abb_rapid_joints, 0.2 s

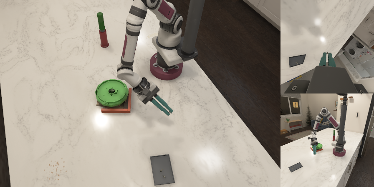R joints -31 35 124 45 66 51, 151 304 109, -52 55 -65, -83 -16 54, 6. Camera 464 763 943, -23 -56 -80, -92 39 -1
MoveAbsJ [-31.3,35.3,124.0,45.3,66.3,50.9], vmax, fine, tool0;
g_MoveTo 6.3;

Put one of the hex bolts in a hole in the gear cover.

MoveAbsJ [-28.8,33.2,123.2,31.4,65.3,60.8], vmax, fine, tool0;
g_MoveTo 4.9;
